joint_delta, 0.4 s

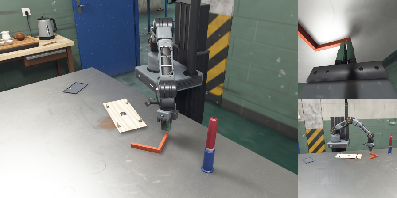R joints -64 55 74 0 50 -63, 310 500 815, 1 -1 -100, -80 -60 0, 5. Torso joints 480. Base. Camera 825 1337 1477, -40 -79 -47, -89 46 -2

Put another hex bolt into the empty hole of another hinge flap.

R569394699507409722501 B500500500
